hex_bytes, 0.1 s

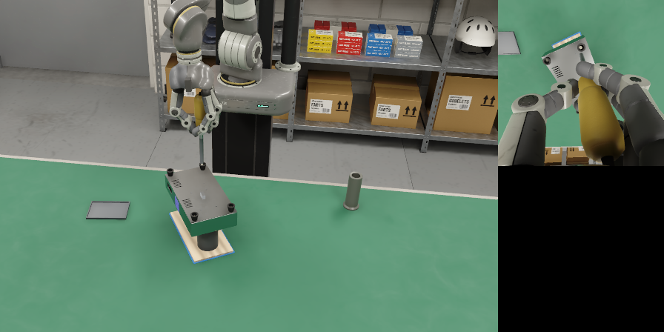R -116 732 1263, 8 99 -6, 100 -8 -4, 19, tips 0 -12 176, 30 2 174, 0 30 179, -30 1 173. Base. Camera 1031, 2 56 83, 100 -3 0

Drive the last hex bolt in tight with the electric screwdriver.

8128038057FB8077A2F91800800800800800800800800800800800800800800800
